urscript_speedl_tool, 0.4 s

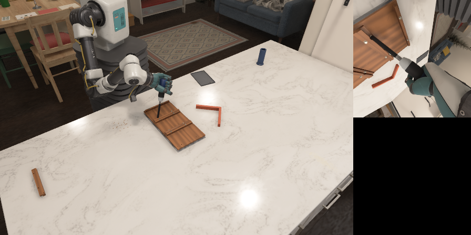R -11 675 938, 95 29 -14, -2 51 86, 0, tips 36 65 102, 20 36 72, 6 35 71, -9 31 67, -24 37 55. Base. Camera 832, -1 67 74, 100 1 0

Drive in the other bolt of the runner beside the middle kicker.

speedl(in_tool([-0.011, -0.003, -0.002, 0.00, 0.02, -0.03]), a=5)
rq_move(255)
set_thumb([0.000, 0.000, 0.000])
set_index([0.000, 0.000, 0.000])
set_middle([0.000, 0.000, 0.000])
set_ring([0.000, 0.000, 0.000])
set_little([0.000, 0.002, -0.002])
set_base([0.000, 0.000, 0.000])
